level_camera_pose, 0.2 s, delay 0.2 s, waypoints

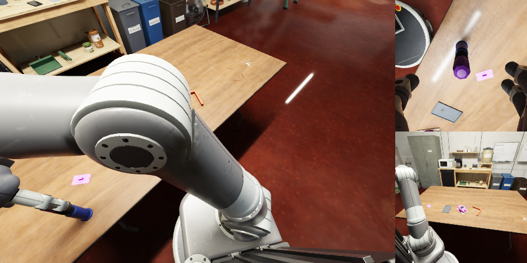R -444 473 100, 1 100 5, -97 0 23, 135, tips 0 -81 176, 30 78 179, 0 78 178, -30 119 162. Base. Camera 723, 0 82 57, 100 0 0
R389618275501600505403500523135t500500500i500500500m500500500r500500500 B500500500

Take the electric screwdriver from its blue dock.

R389625275501600505403500522118t500507500i500491499m500488500r500506495 B500500501
